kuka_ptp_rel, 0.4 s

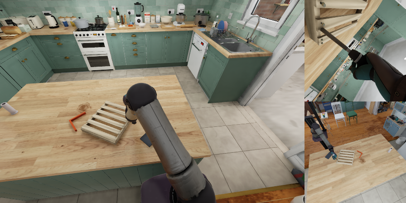R joints -30 54 -5 95 25 -49 -102, 706 200 186, 86 -50 -12, 48 86 -14, 0, tips 35 64 102, 21 38 67, 6 36 67, -9 33 63, -22 32 60. Torso joints 679. Base. Camera 22 144 807, 70 -9 -71, -13 -99 0

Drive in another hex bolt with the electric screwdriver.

PTP_REL {A1 -0.06, A2 0.05, A3 0.00, A4 -0.07, A5 0.08, A6 0.01, A7 -0.05}
